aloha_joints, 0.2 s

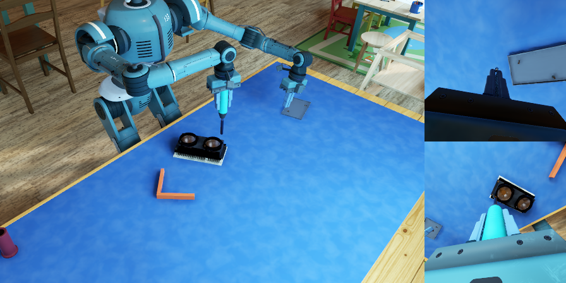R joints 94 11 -85 84 -88 96 -85, 465 9 228, 1 0 -100, -37 -93 0, 34. L joints 52 46 -43 69 73 -98 0, 520 363 79, -7 -21 -98, 19 96 -22, 3. Torso joints 369. Base. Camera 1230 -883 1056, -51 56 -65, 73 68 2
[0.914, 0.802, -0.744, 1.197, 1.268, -1.715, 0.003, 0.02, 1.635, 0.195, -1.491, 1.464, -1.528, 1.670, -1.489, 0.31, 0.369, 0.000, 0.000, 0.000]

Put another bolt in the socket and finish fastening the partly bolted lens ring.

[0.858, 0.790, -0.682, 1.267, 1.363, -1.752, 0.233, 0.03, 1.637, 0.195, -1.490, 1.465, -1.527, 1.671, -1.488, 0.00, 0.369, 0.000, 0.000, 0.000]
